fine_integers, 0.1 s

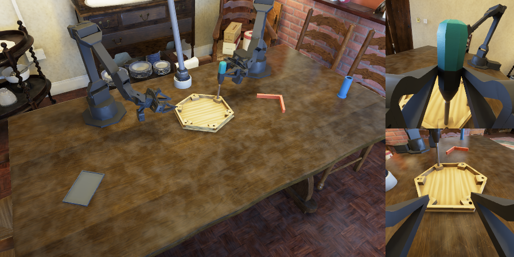R 284 -198 874, 7 88 -48, 100 -7 1, 66. L 263 88 941, 19 -98 -5, -98 -19 9, 34. Camera 1238 -594 1619, -66 35 -66, 47 88 0
28380,-19787,87391,-16303,-15188,-9786,6600,26268,8806,94053,14265,-10764,12552,3360

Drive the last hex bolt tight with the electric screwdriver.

28379,-19787,87391,-16308,-15186,-9776,6560,27596,9036,93907,14547,-10072,11859,2348
